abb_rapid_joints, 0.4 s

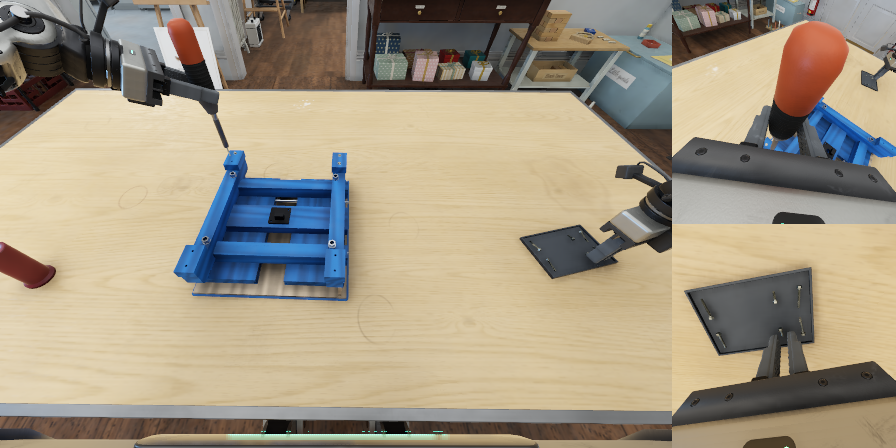R joints 14 74 -18 89 -105 86 -13, 376 -507 25, 0 0 -100, 30 -95 0, 12. L joints 88 59 -87 80 -43 48 -59, 586 229 234, 43 -76 -49, -87 -50 0, 36. Torso joints 347. Base. Head 0 52. Camera 115 0 453, 61 0 -79, 0 -100 0
T_ROB_R: MoveAbsJ [13.9,74.1,-18.4,88.8,-105.4,86.0,-13.4], vmax, fine, tool0;
T_ROB_R: g_MoveTo 11.7;
T_ROB_L: MoveAbsJ [87.7,59.2,-87.4,79.7,-43.2,48.5,-59.0], vmax, fine, tool0;
T_ROB_L: g_MoveTo 36.0;
Set_torso [347.1];
Set_base [0.0,0.0,0.0];
Set_head [0.1,52.1];

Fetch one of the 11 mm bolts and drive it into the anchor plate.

T_ROB_R: MoveAbsJ [13.6,74.2,-18.4,88.8,-105.4,85.8,-12.6], vmax, fine, tool0;
T_ROB_L: MoveAbsJ [87.6,59.7,-87.3,80.5,-43.1,48.2,-58.9], vmax, fine, tool0;
T_ROB_L: g_MoveTo 26.2;
